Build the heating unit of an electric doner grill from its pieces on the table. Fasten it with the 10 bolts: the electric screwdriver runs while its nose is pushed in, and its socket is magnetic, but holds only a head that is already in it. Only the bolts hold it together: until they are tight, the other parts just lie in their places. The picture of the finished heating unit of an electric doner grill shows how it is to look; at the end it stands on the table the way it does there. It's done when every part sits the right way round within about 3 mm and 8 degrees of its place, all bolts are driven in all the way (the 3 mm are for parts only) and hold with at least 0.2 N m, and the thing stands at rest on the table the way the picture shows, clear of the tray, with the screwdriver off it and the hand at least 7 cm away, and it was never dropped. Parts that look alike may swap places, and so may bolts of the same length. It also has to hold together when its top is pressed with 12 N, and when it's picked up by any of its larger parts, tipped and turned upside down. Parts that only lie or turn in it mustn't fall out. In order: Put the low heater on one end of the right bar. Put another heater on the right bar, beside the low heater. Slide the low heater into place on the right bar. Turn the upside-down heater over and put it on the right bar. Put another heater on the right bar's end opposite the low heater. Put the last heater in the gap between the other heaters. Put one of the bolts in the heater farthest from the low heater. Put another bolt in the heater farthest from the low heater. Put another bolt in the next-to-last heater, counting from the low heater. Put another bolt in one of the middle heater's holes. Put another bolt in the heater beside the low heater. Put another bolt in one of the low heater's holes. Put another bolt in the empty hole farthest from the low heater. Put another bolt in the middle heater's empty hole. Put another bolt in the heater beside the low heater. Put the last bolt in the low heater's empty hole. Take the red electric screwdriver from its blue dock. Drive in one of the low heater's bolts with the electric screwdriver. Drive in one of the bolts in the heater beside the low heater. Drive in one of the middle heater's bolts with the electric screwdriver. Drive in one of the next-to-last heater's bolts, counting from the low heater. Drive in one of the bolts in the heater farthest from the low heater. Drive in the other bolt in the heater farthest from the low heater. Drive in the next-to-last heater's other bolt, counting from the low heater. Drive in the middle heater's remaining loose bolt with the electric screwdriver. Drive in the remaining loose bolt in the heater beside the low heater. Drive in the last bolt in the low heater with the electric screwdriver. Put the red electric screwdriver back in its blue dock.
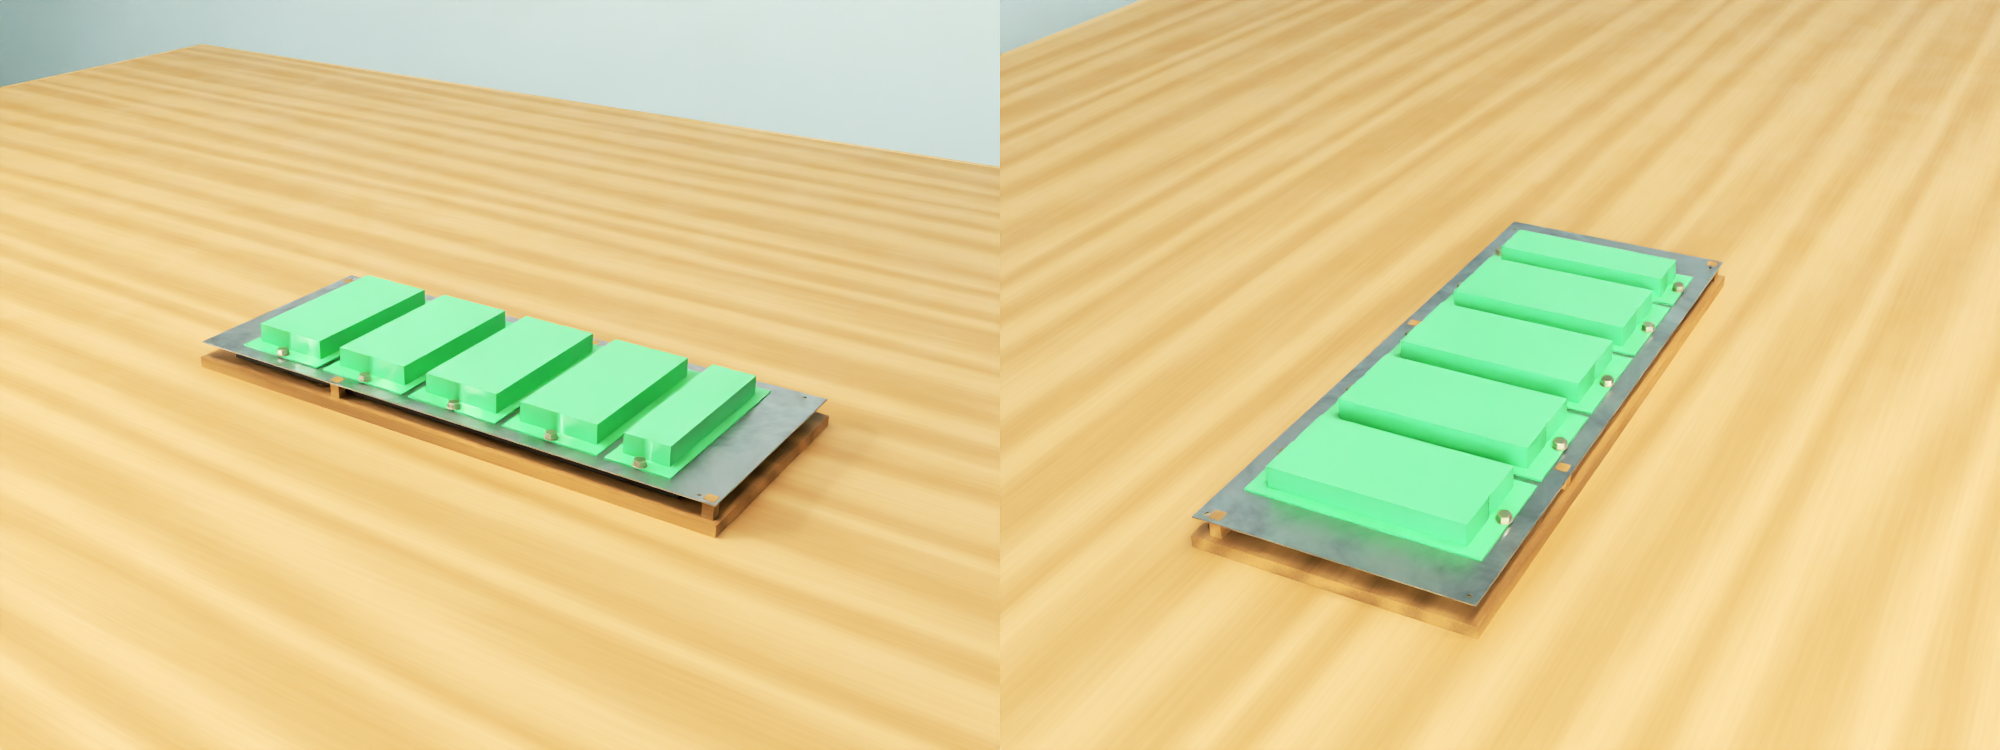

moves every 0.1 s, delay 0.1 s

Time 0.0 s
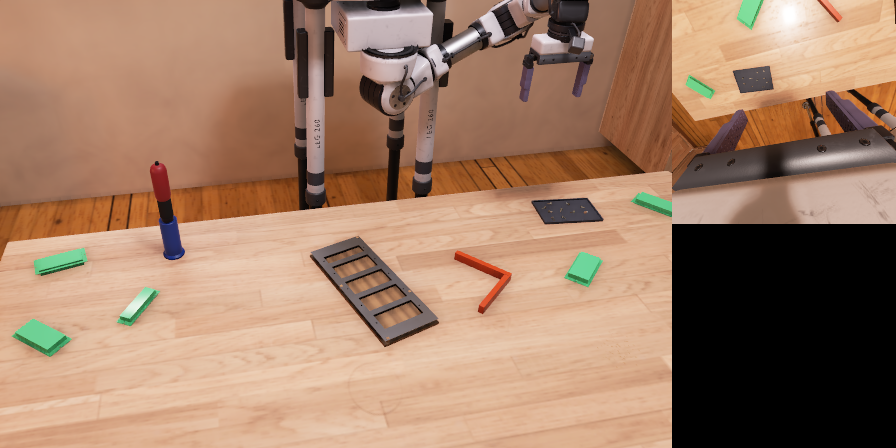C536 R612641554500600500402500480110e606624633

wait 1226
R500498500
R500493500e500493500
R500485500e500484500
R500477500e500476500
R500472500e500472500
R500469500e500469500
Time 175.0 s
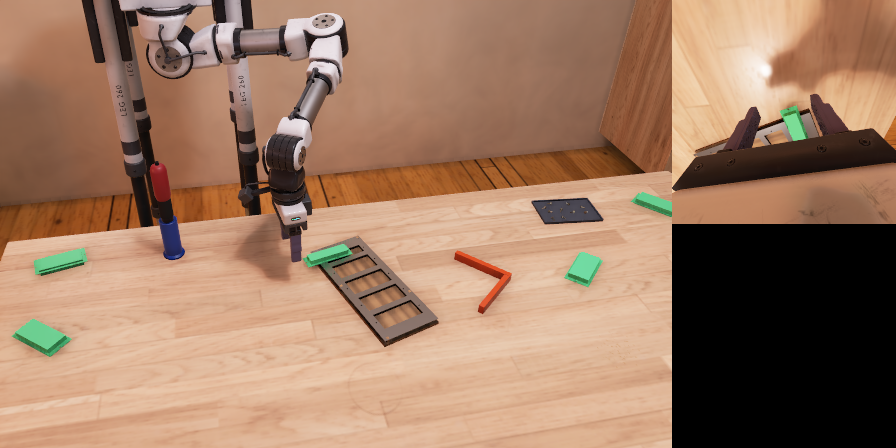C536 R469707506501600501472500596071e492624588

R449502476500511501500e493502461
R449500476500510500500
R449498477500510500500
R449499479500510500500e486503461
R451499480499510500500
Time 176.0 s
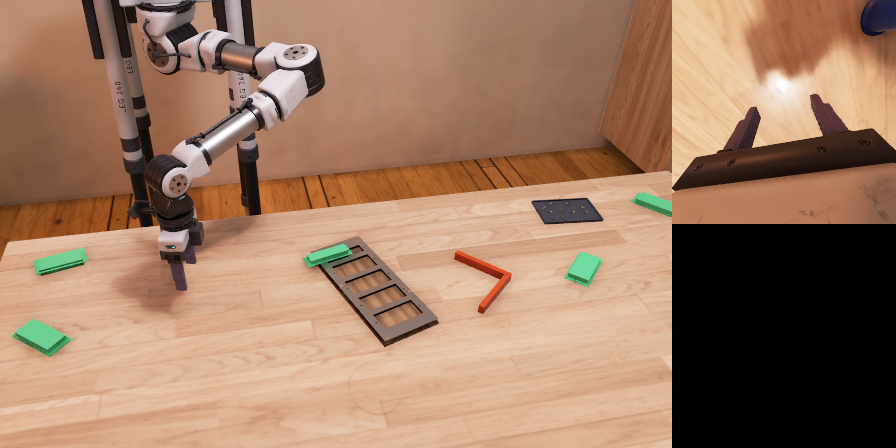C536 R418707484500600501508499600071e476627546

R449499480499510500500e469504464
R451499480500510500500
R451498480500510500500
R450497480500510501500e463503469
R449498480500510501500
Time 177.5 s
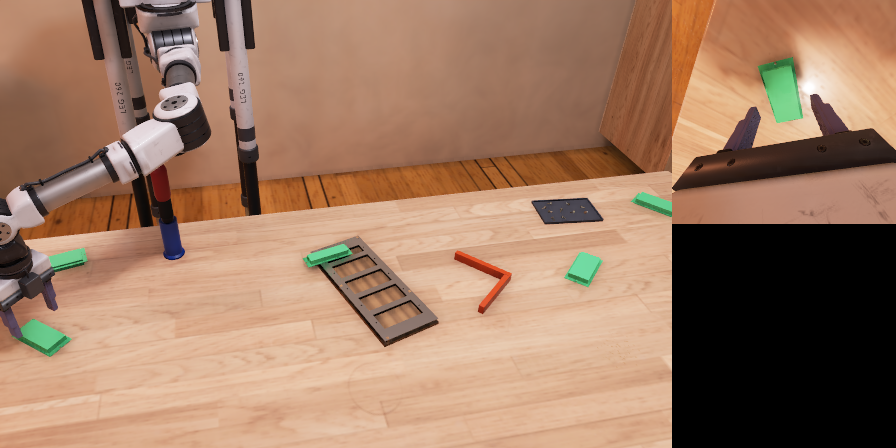C536 R356713459501600501549499587071e426636513

hold
hold
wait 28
R500501500500500500486
R500508500
R501516500
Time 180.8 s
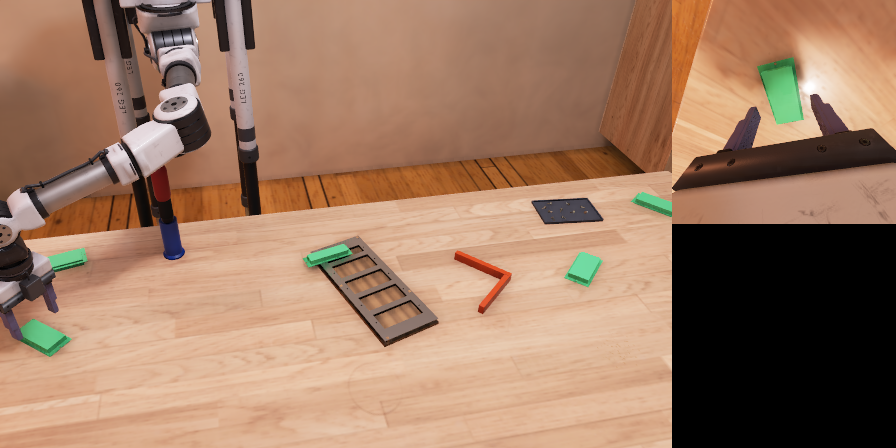C536 R356714459501600500549499587071e426637513

R501521500500501501500
R500520500
R500513500
R500505500500500500500
hold
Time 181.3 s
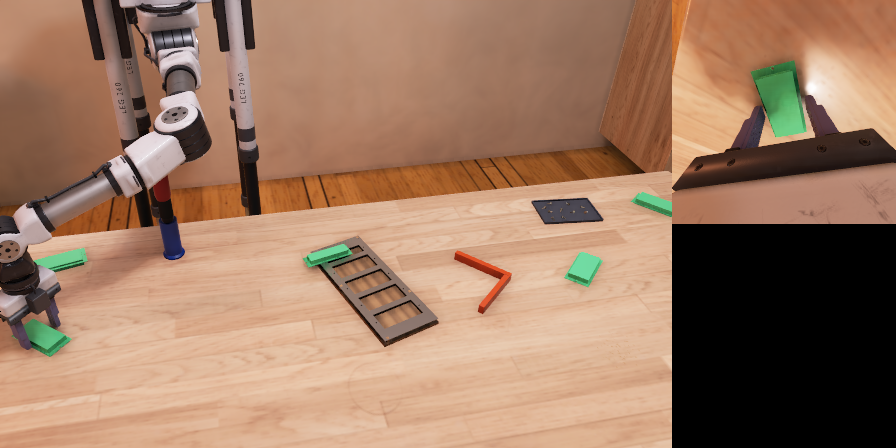C536 R356722459500600500549500587057e425642513

R500500500500500500460
R500500500500500500460
R500500500500500500460
R500500500500500500460
R500500500500500500490
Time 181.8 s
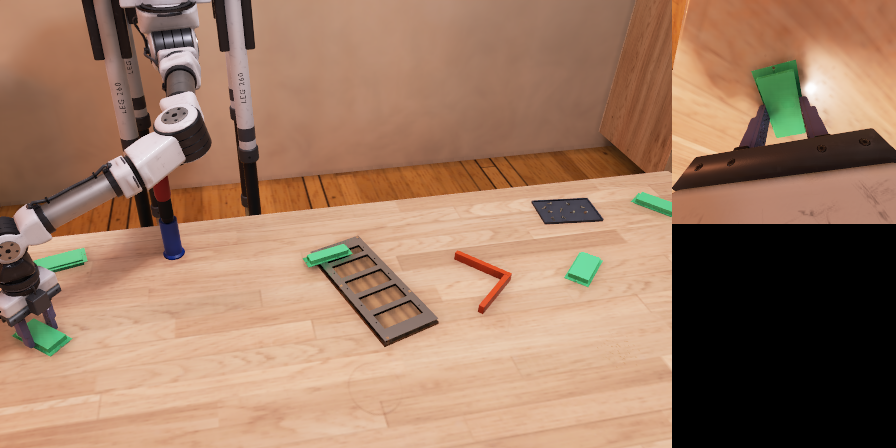C536 R356722459500600501549500587042e425642513

R500500500500500500490
R500500500500500500490
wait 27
R500499500
R499491500
R501481501e504487500
R511472504500498500500
R523471508500495500500
R538481513500492500500e539486512
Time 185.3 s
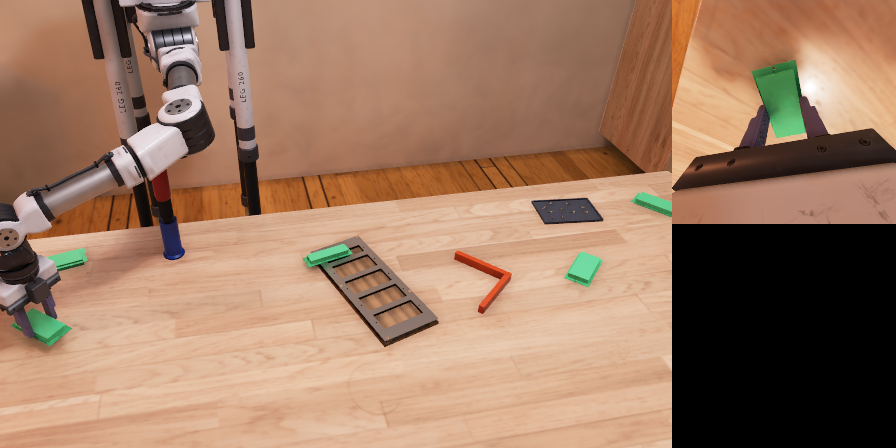C536 R361713460500600500547500588042e431636515

R548491516501491500500
R553498518501490500500
R553496517500490500500e545492524
R553498517500490500500
R553498517501490500500e540492528
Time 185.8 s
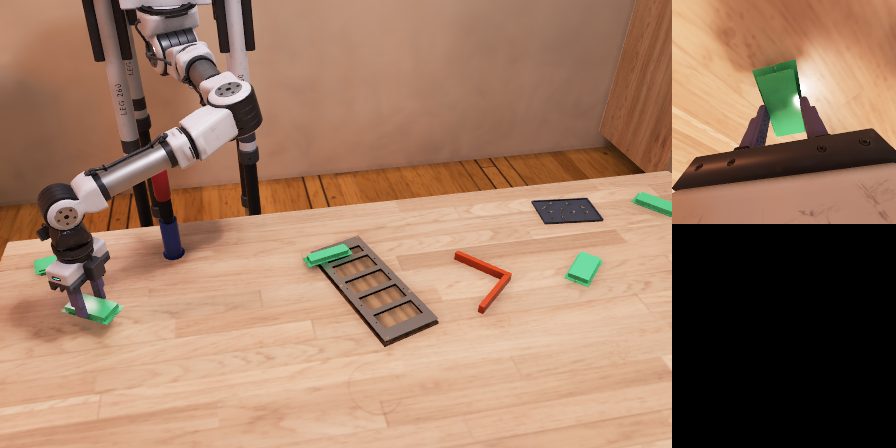C536 R386710469500600500531500595042e454632526

R554499518501490500500
R554497517500490500500e537492533
R553500517500490500500
R552499515500489500500
R551501516501489500500e528496533
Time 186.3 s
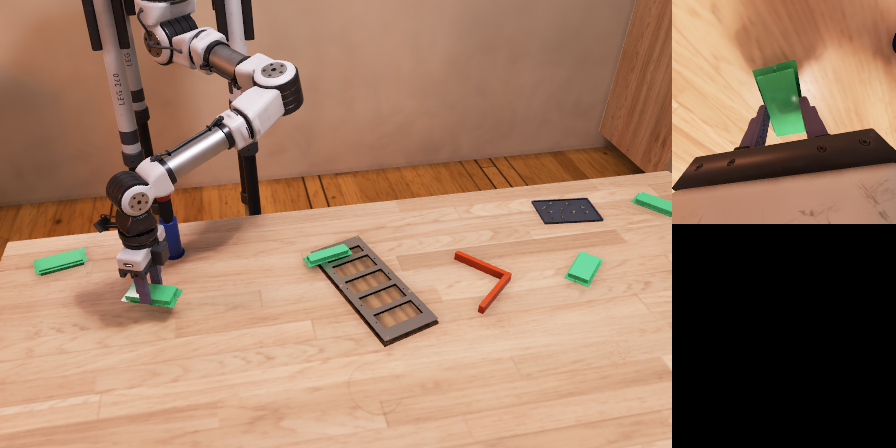C536 R413710477499600500513500599042e473630542

R552498516501490500500
R553498518500490499500
R555497520500490499500e523494540
R554500521500490500500
R552500520500490500500e517494538
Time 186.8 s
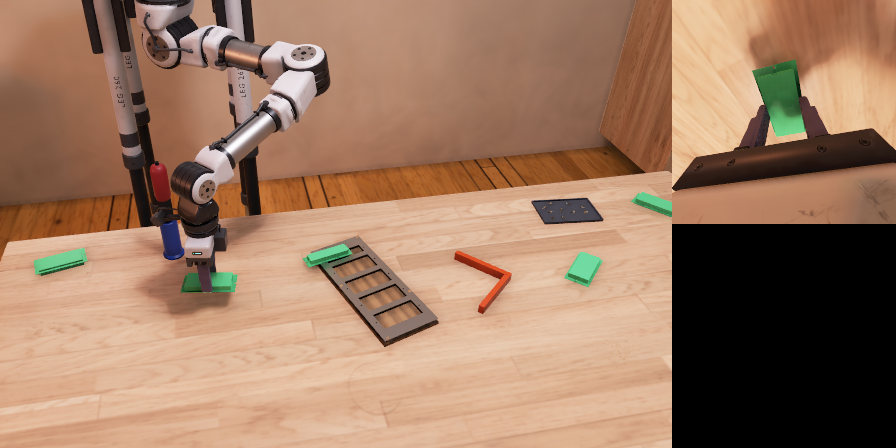C536 R440709486499600500495500600042e485627562

R551501520500490500500
R552498518500490500500
R552499518500490500500e510498533
R552498517500490499500
R552499516500490499500
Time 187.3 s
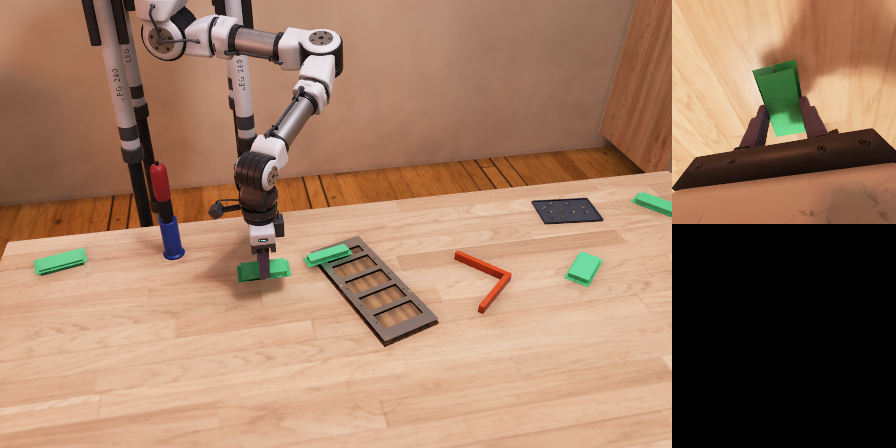C536 R466709496500600500478500597042e491626580

R553500515500490500500
R554498515500490500500e504498523
R554498518500490500500
R553497520500490500500
R551498519500490500500
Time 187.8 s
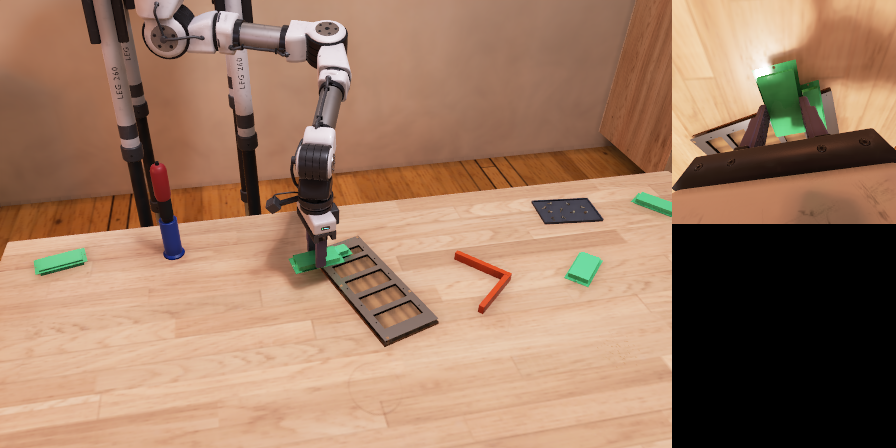C536 R494709504499600500461500592042e493627592

R543505515501491500500
R534513511501493499500e501506504
R520518506500496499500
R509517502
R502509499
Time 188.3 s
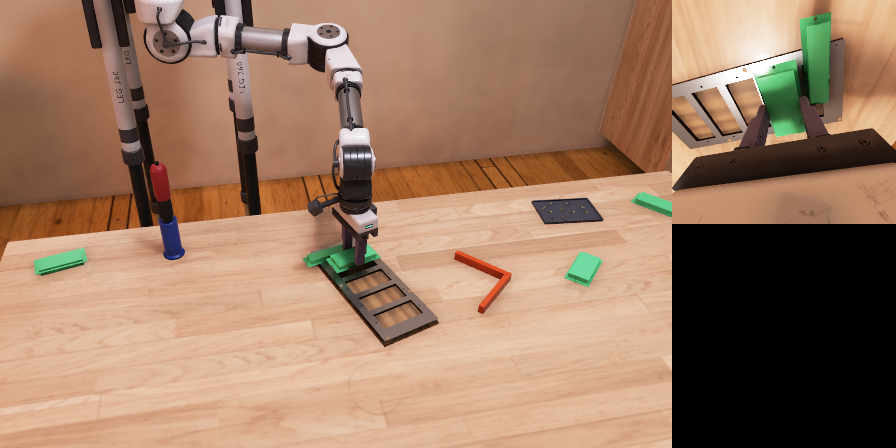C536 R508715509499600500452499587042e494631595

hold
R500500500
hold
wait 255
R501501501498499498500
R502502502496499496500
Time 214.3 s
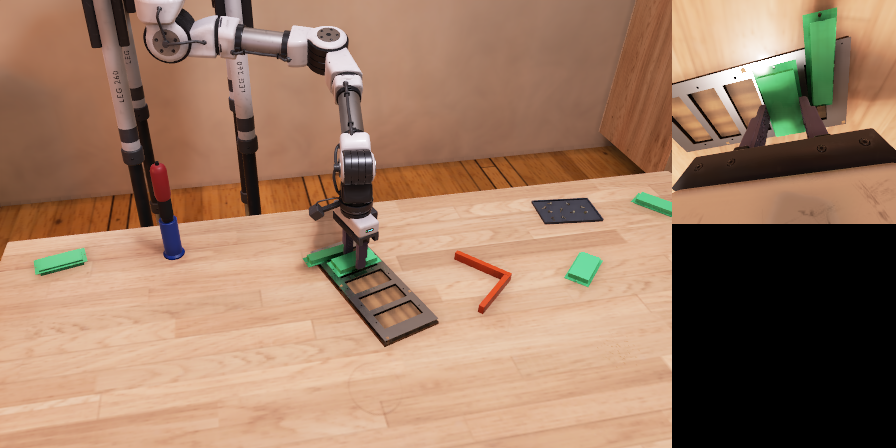C536 R508716509501600499451501587042e494631595

R501502502496499496500
R500502501497500496500
R500502501
R500502501
hold
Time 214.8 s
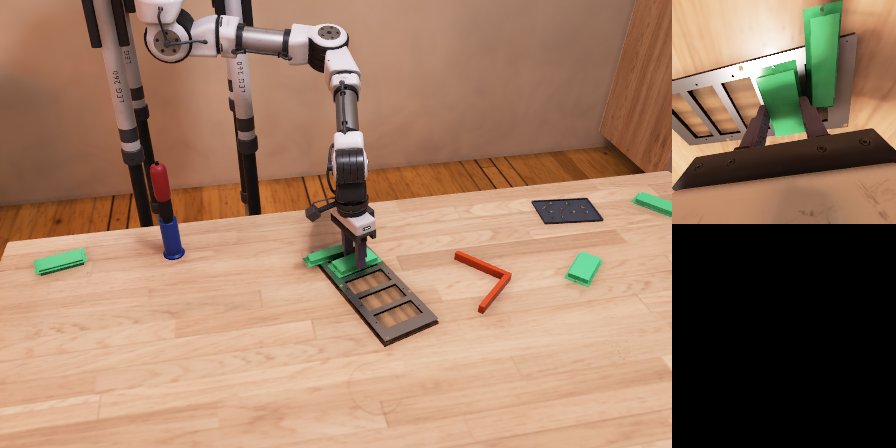C536 R509717510506600495451507587042e494631599

R498500500
R497500500
hold
R499501501501500502500
R499502500502500503500
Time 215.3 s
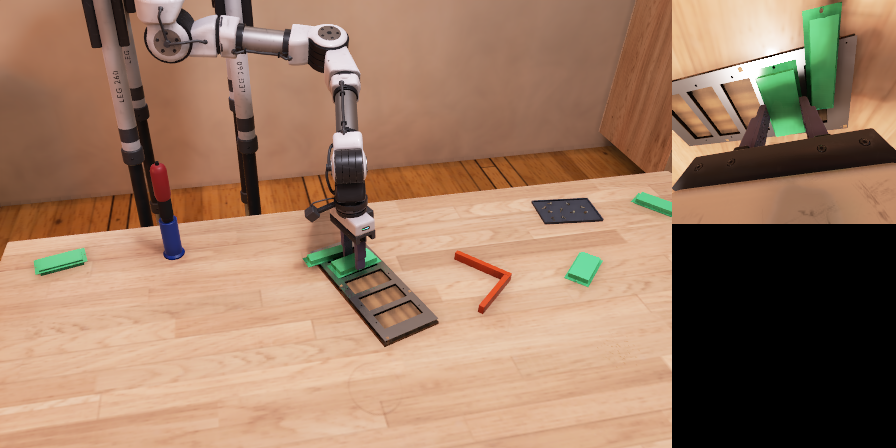C536 R508718510505600495451507587042e494632598

R499502500503500504500
R499502500503500504500
R499501500502500504500
R500501501502500503500
R500501501
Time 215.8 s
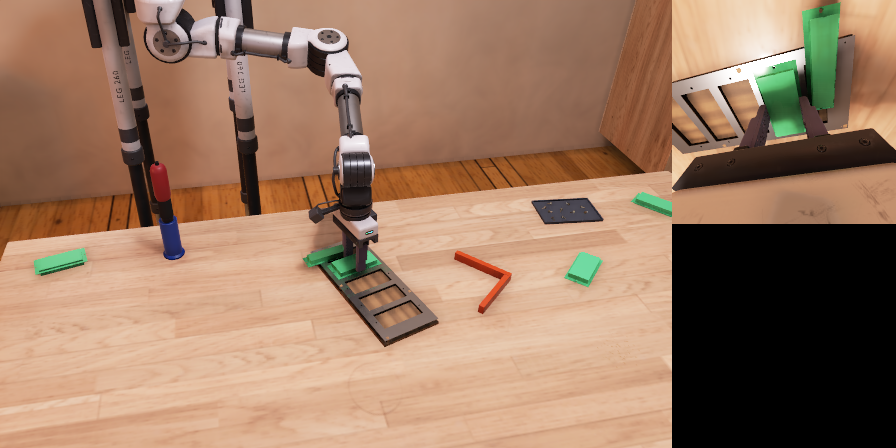C536 R508718510500600499451500587042e493633596

R501501500
R501501500
R501501500
hold
hold
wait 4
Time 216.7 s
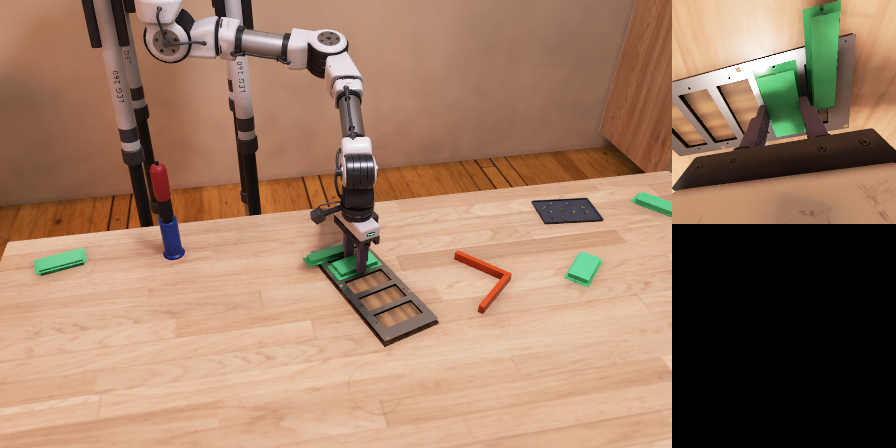C536 R509719510499600500451500587042e493634595

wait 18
R500501500500500500514
R500501500500500500504
hold
hold
hold
hold
hold
hold
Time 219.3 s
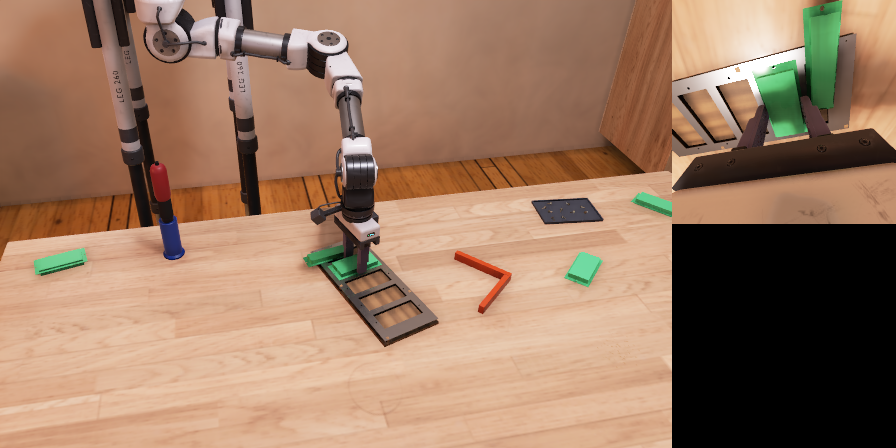C536 R509719510499600500451500587046e493634595

hold
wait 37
R500497500
R500489500
R497484502
R488484506500501500500e501487509
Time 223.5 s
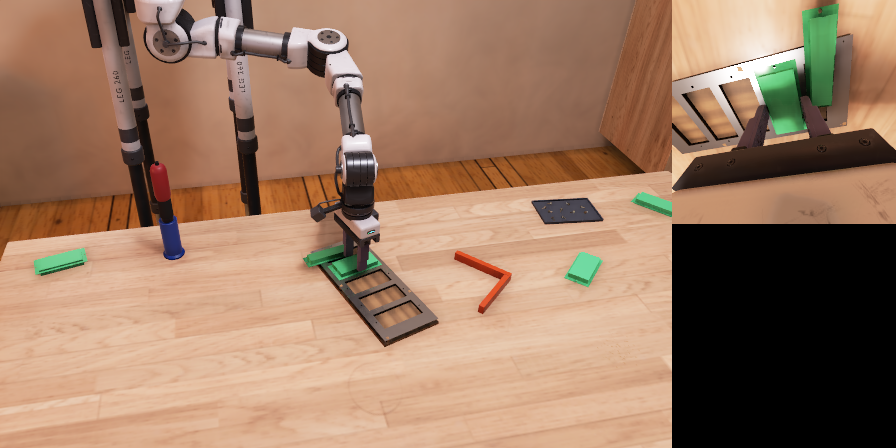C536 R509716510499600500451500587046e494632596

R478489511501502500500
R471494514501502500500
R470500515500502500500
R476501512500502500500
R484501508500502500500
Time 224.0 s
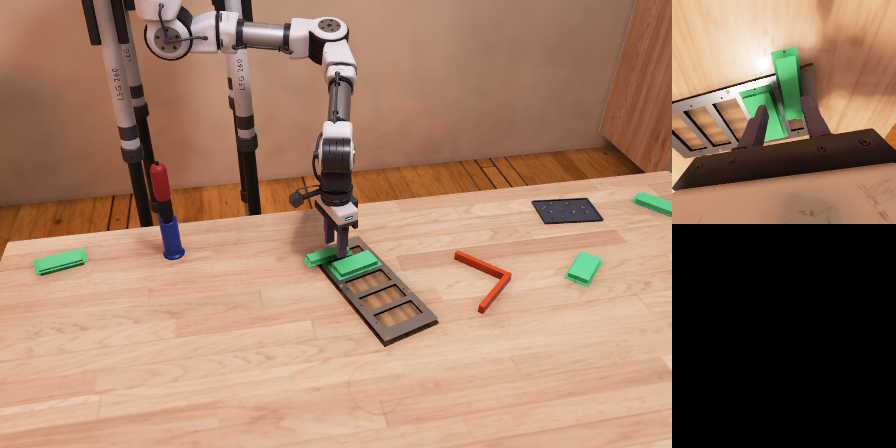C536 R496713516500600500454500589046e494629603

R492500504e501496501
hold
hold
hold
hold
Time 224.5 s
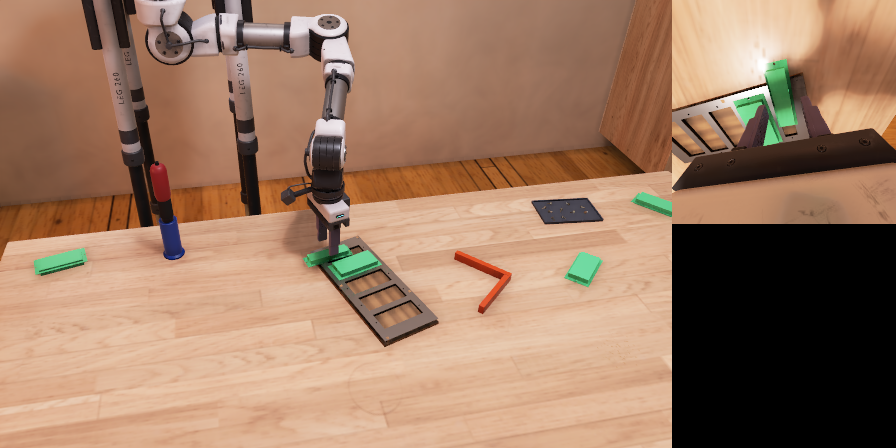C536 R494713517499600500455500589046e494627604

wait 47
R500500500500500500487
hold
hold
hold
R500501500
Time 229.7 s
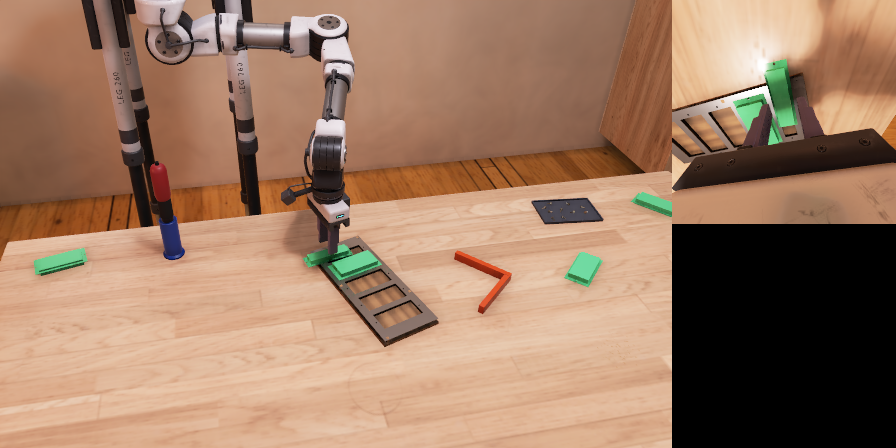C536 R494713517499600500455499589033e494627604

R499505499500501500500
R499511499
R500514499501502500500
R500513499501502499500
R500508499
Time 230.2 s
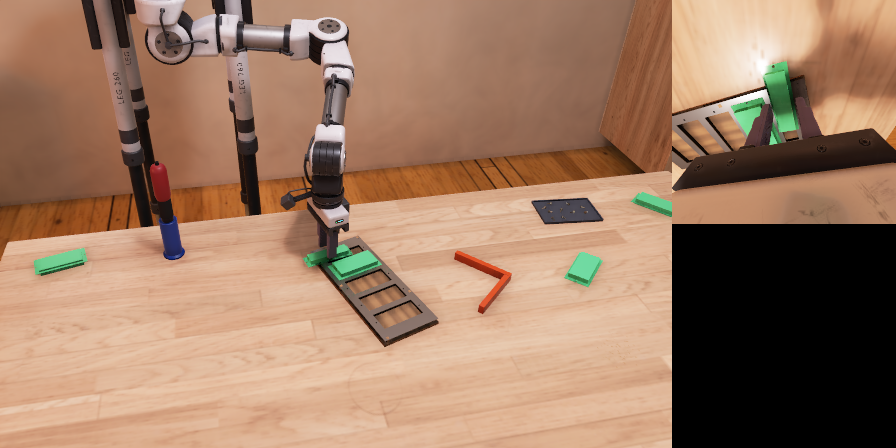C536 R494717517499600501457499590033e494630602

hold
hold
R500500500499500500467
hold
hold
